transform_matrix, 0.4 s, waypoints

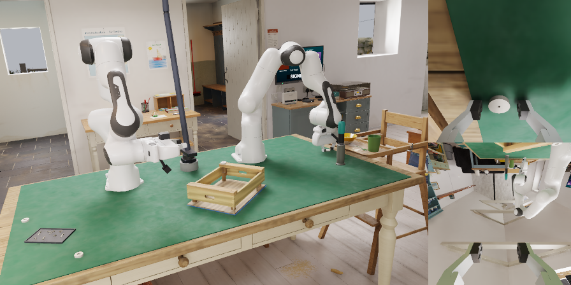R 460 -180 281, 0 100 0, -100 0 0, 48. L 173 801 14, 0 0 -100, 0 -100 0, 48. Camera 1746 -580 650, -89 37 -27, 40 91 -6
right matrix: 0.003 -1.000 -0.001 0.460 -0.003 -0.001 1.000 -0.180 -1.000 -0.003 -0.003 0.281; gripper: 0.048
left matrix: 1.000 -0.005 0.001 0.173 -0.005 -1.000 0.002 0.801 0.001 -0.002 -1.000 0.014; gripper: 0.048

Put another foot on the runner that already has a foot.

right matrix: 0.002 -1.000 -0.003 0.460 -0.002 -0.003 1.000 -0.180 -1.000 -0.002 -0.002 0.281
left gripper: 0.008
